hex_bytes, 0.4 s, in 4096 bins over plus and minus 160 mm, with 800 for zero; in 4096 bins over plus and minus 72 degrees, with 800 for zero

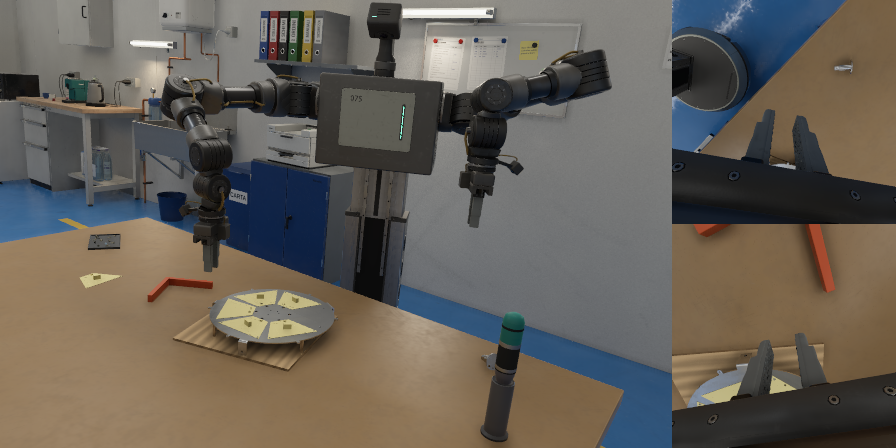R -286 495 1321, 0 100 0, 22 -1 98, 26. L 348 307 1237, -1 100 -1, -10 -2 -99, 22. Base. Camera 1353, 2 26 96, 100 -7 0

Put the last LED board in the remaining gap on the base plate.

C80852826805803674C49800800800800800800CDD800800800
